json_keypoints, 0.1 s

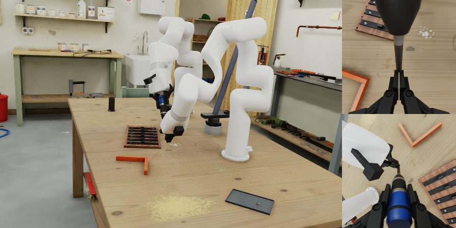R 383 194 226, 1 50 -87, 58 -71 -41, 31. L 381 295 102, 0 -56 -83, -100 0 0, 2. Camera 873 1490 560, -37 -89 -27, -93 36 7
{"right": {"points": [382.4, 133.9, 329.9, 368.4, 212.3, 236.6, 398.0, 176.0, 215.7]}, "left": {"points": [380.6, 363.0, 200.7, 369.9, 295.2, 101.6, 391.8, 295.2, 101.7]}}

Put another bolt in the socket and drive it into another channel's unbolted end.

{"right": {"points": [382.2, 134.1, 330.3, 377.4, 201.3, 230.5, 389.0, 187.2, 222.4]}, "left": {"points": [380.5, 363.4, 200.6, 362.2, 295.2, 101.9, 399.0, 295.2, 101.9]}}
